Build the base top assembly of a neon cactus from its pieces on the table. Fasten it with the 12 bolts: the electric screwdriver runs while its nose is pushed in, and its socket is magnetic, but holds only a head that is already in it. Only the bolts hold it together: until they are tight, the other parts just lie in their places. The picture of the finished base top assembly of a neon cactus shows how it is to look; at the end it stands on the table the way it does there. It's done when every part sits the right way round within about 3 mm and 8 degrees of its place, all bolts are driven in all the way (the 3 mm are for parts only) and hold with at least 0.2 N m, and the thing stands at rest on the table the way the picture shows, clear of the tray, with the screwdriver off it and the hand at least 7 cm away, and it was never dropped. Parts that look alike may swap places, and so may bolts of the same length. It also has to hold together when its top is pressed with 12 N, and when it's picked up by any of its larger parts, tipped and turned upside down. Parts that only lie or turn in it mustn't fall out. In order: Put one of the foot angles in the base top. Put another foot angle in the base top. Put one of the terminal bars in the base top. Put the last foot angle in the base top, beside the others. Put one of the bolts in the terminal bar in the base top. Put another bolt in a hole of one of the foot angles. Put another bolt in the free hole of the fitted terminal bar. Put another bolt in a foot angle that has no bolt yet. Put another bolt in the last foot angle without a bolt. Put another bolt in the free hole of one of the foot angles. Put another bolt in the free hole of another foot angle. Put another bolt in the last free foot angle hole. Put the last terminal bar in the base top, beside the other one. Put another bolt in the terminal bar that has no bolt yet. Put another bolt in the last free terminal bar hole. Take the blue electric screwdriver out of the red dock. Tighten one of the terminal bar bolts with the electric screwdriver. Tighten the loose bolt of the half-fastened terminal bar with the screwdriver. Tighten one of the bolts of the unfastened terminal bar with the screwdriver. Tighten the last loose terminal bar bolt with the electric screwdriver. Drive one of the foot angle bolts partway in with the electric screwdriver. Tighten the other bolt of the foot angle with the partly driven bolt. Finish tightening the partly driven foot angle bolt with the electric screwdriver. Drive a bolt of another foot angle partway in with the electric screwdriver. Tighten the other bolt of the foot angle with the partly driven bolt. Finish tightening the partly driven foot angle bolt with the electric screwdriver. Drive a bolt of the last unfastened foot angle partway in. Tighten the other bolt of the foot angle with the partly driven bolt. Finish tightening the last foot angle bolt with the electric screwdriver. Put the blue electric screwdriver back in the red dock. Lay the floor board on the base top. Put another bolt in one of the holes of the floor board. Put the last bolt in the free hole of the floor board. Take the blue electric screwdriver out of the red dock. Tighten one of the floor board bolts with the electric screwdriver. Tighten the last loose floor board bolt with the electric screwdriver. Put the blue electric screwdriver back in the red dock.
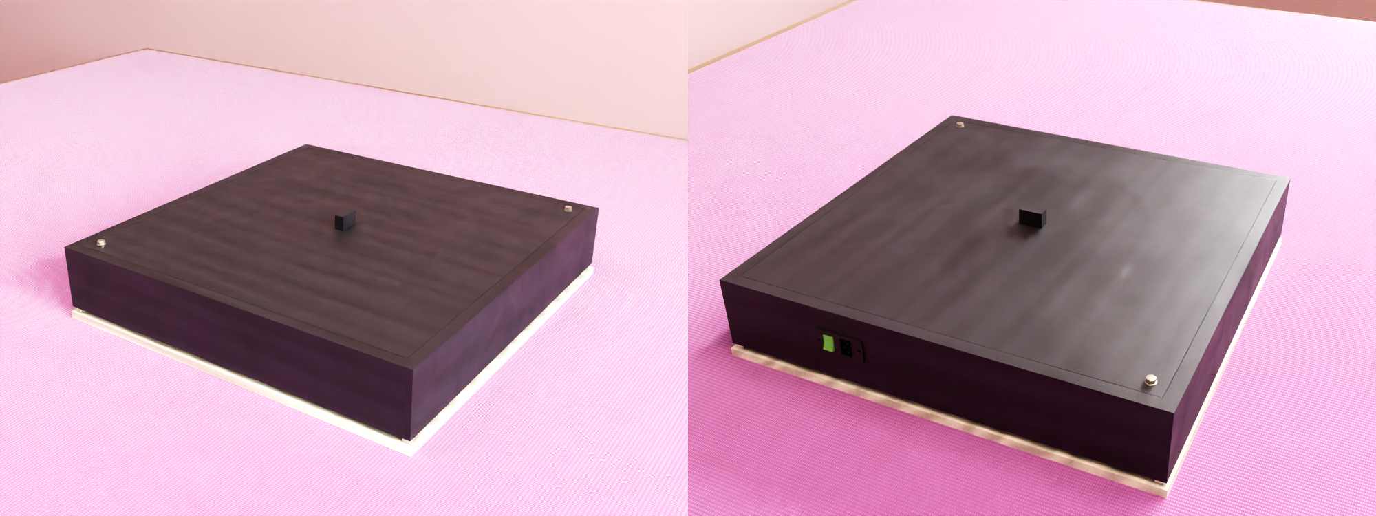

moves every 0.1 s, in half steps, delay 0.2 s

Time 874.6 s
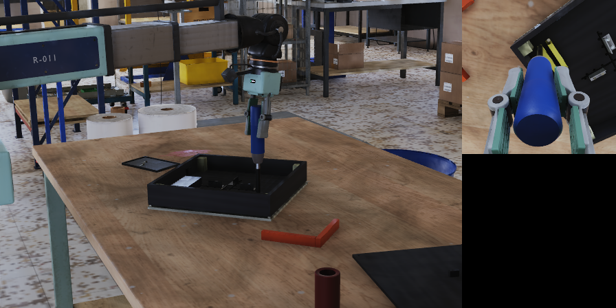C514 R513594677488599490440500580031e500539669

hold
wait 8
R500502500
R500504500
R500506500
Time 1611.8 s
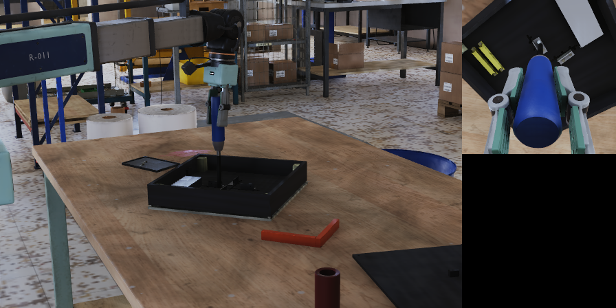C514 R490593705490599491439501580031e479538693

hold
hold
hold
hold
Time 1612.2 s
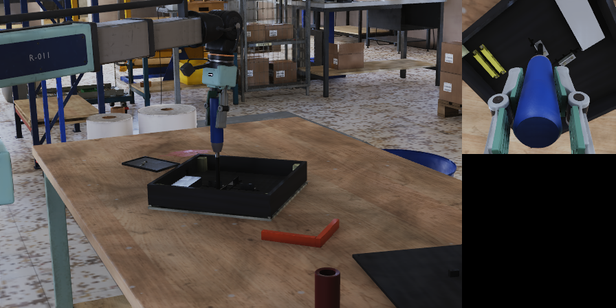C514 R489594704490599491439501580031e478538691

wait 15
R500500500
hold
R500502500
hold
R500502500
hold
hold
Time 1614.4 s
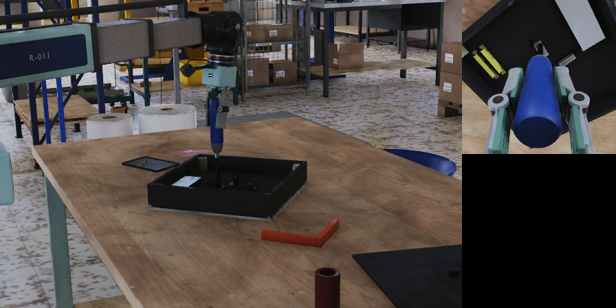C514 R489594704490599491439501580031e478539691

hold
hold
hold
hold
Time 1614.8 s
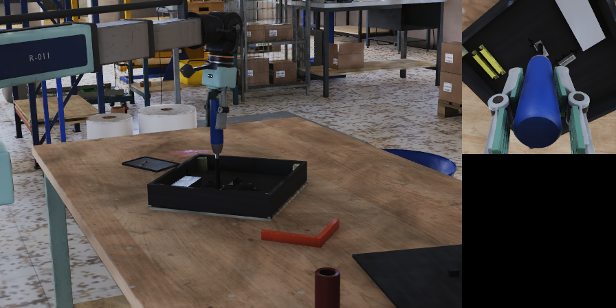C514 R489595704490599491439501580031e478539691

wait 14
R500502500
R500504500
R500508500
R501508498
hold
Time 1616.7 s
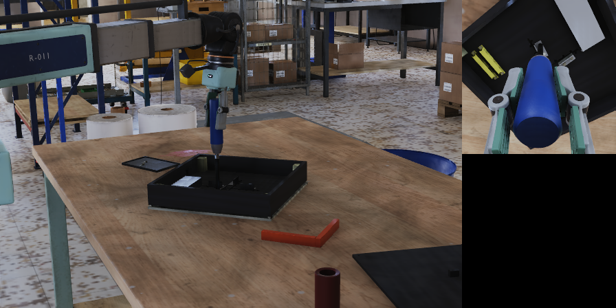C514 R489595704489599491439500580031e478539691

hold
hold
hold
R503506499
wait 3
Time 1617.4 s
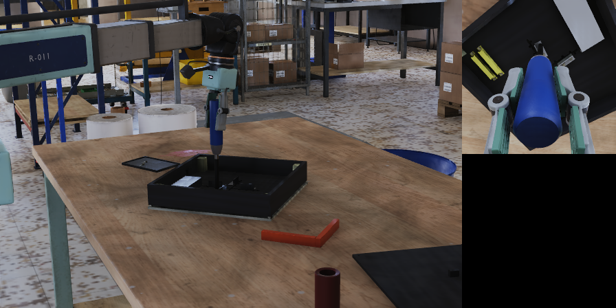C514 R489595704489599492439500579031e478540691

R501506498
hold
hold
hold
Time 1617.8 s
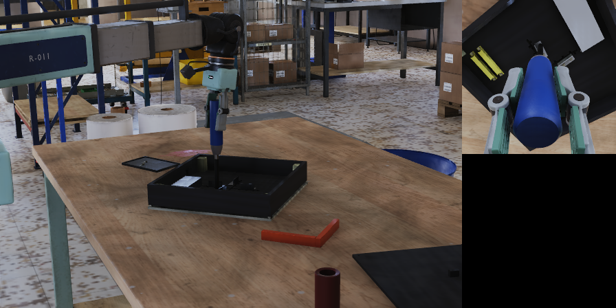C514 R489596704488599492439500579031e479540691

hold
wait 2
R503506499
hold
R503506499
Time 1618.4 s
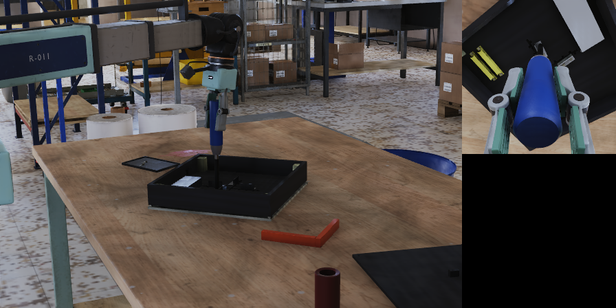C514 R489596704489599492439500579031e478540691

hold
hold
hold
hold
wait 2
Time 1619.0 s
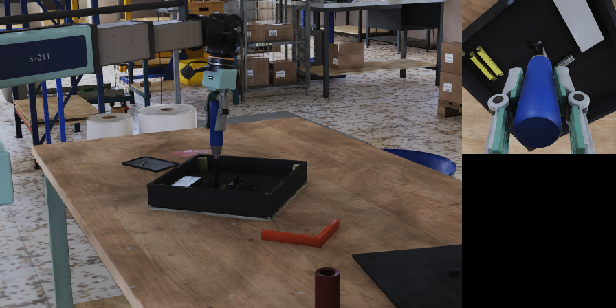C514 R489596704488599492439499579031e479540691

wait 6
R503504499
R503502499
hold
R503500499
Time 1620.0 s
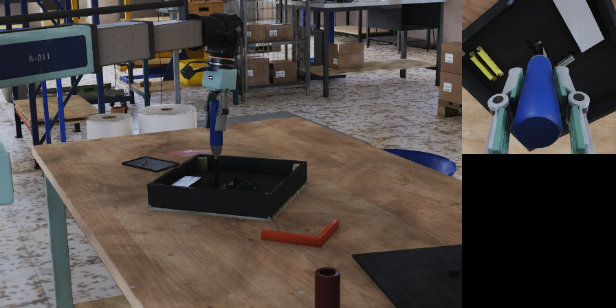C514 R489596704488599492439499579031e479540691

hold
hold
hold
R501502498
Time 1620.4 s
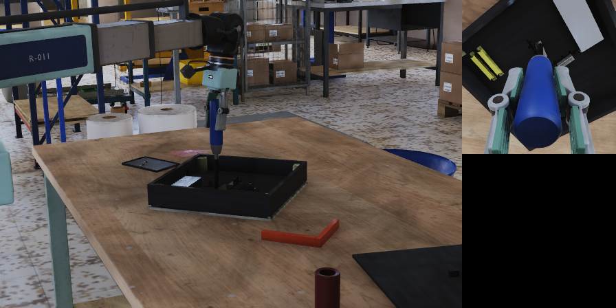C514 R489595704488599492439499579031e479540691

R501500498
hold
hold
hold
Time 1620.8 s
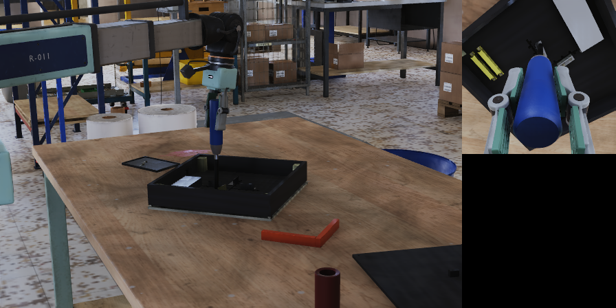C514 R489595704488599492439499579031e479539691

hold
hold
hold
hold
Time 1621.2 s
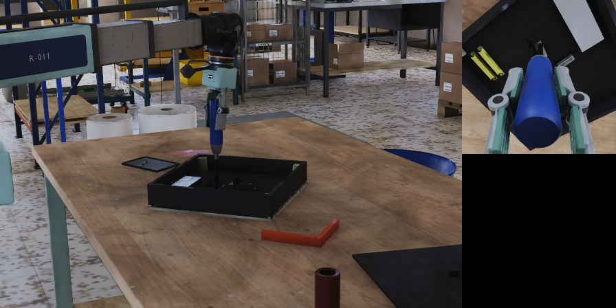C514 R489595704489599492439500580031e478539691

hold
hold
hold
hold
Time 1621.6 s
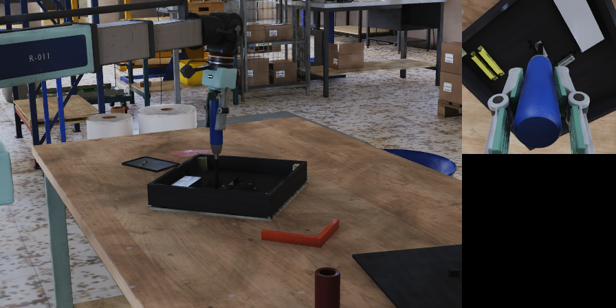C514 R489595704489599492439500580031e478539691

hold
hold
hold
hold
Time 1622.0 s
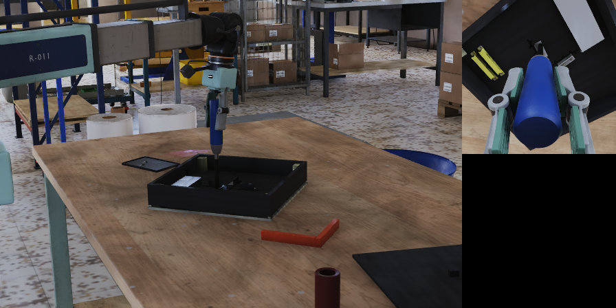C514 R489595704489599492439500580031e478539691

hold
hold
hold
hold
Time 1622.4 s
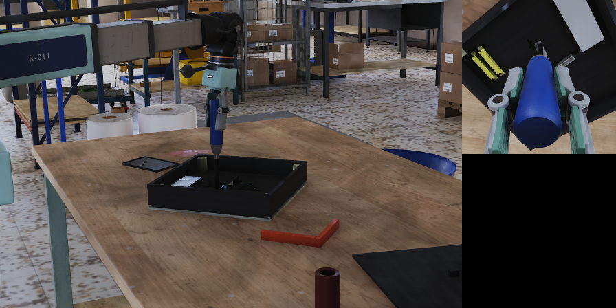C514 R489595704489599492439500580031e478539691

hold
hold
hold
hold
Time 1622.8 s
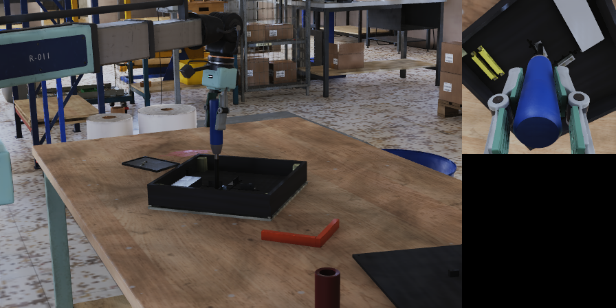C514 R489595704489599491439500580031e478539691

hold
hold
hold
hold
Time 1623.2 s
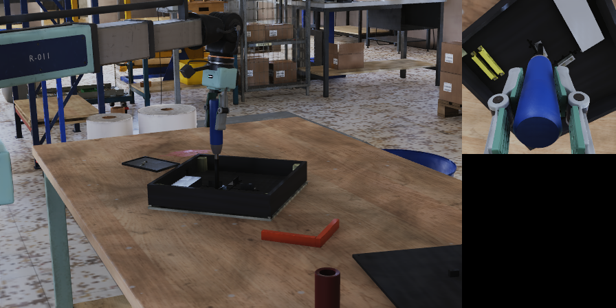C514 R489595704489599491439500580031e478539691

hold
hold
hold
hold
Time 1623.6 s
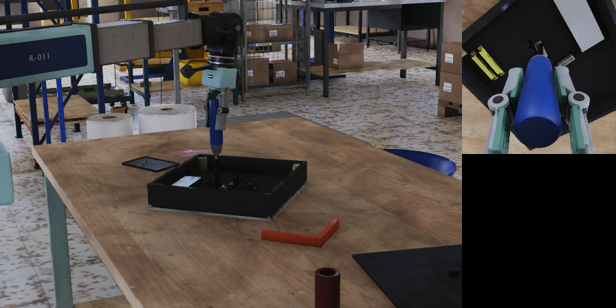C514 R489595704489599492439500580031e478539691

hold
hold
hold
hold
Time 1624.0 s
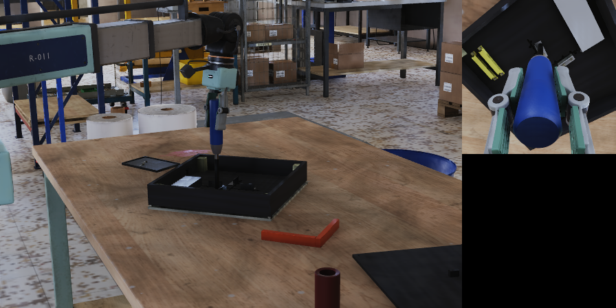C514 R489595704489599492439500580031e478539691

hold
hold
hold
hold
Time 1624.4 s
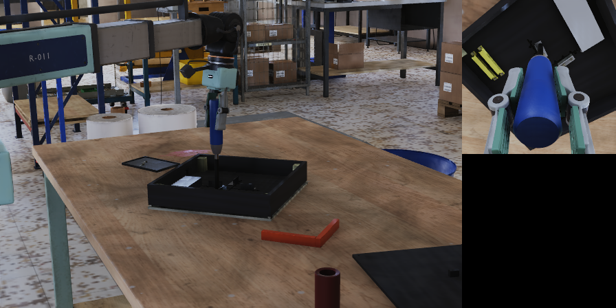C514 R489595704489599492439500580031e478539691

hold
hold
hold
hold
